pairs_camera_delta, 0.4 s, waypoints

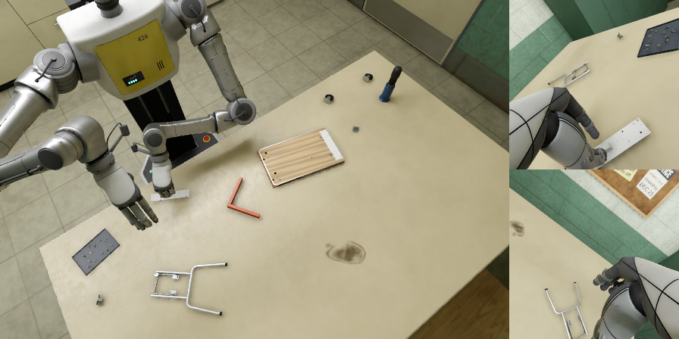R -302 90 840, 5 47 88, 57 71 -41, 104, tips 9 -10 133, 25 112 135, 7 113 135, -11 113 131. L -336 82 1206, 5 48 88, -12 -87 48, 7, tips 16 -34 134, 17 -67 135, 7 -47 80, -11 -43 72. Base. Camera 1894, -5 -47 -88

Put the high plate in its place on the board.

R: position x=+0 y=+0 z=+0 | L: position x=+1 y=+14 z=+22 grip=-1 thumb thumb_x=+0 thumb_y=+0 thumb_z=+0 index index_x=-1 index_y=+0 index_z=+0 middle middle_x=+0 middle_y=+1 middle_z=+0 ring ring_x=+0 ring_y=+0 ring_z=+0 | base forward=+0 left=+0 turn_left=+0.0
